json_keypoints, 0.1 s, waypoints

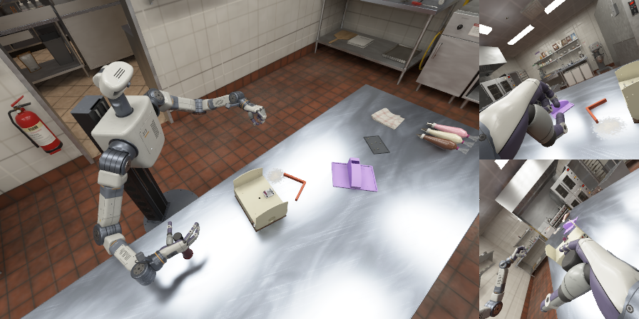R 360 -389 177, 0 100 -1, 100 0 3, 96, tips 15 -12 123, 21 106 124, 4 106 125, -13 106 122, -28 104 102. L 657 200 228, 43 -51 -75, -68 36 -64, 3, tips 17 -34 107, 18 -60 108, 6 -43 74, -10 -40 66, -21 -39 59. Base. Camera 704 -792 1075, -12 65 -75, 99 11 -7
{"right": {"points": [360.3, -509.2, 178.4, 301.9, -389.5, 175.0, 417.9, -389.0, 178.4], "thumb": [14.7, -11.7, 123.1], "index": [21.5, 105.7, 124.0], "middle": [3.9, 106.2, 125.3], "ring": [-12.6, 106.3, 121.8], "little": [-28.3, 104.4, 102.2]}, "left": {"points": [605.9, 261.4, 317.2, 649.5, 204.7, 220.2, 665.4, 196.3, 235.0], "thumb": [17.4, -33.7, 106.7], "index": [18.3, -60.4, 107.7], "middle": [6.4, -43.4, 74.1], "ring": [-9.8, -40.3, 66.1], "little": [-21.1, -38.6, 59.1]}, "base": [0.0, 0.0, 0.000]}

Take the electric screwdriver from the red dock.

{"right": {"points": [360.6, -505.6, 178.7, 302.3, -385.9, 175.1, 417.8, -385.4, 178.4], "thumb": [14.8, -12.0, 123.7], "index": [21.2, 105.1, 124.3], "middle": [3.8, 106.4, 125.3], "ring": [-12.6, 106.5, 121.8], "little": [-28.2, 104.5, 102.1]}, "left": {"points": [606.4, 260.7, 316.9, 650.1, 204.3, 219.7, 666.5, 195.8, 235.0], "thumb": [17.5, -32.9, 107.0], "index": [18.0, -60.2, 107.9], "middle": [6.4, -43.5, 74.0], "ring": [-9.8, -40.3, 66.2], "little": [-20.9, -38.6, 58.6]}, "base": [0.2, 0.3, 0.000]}
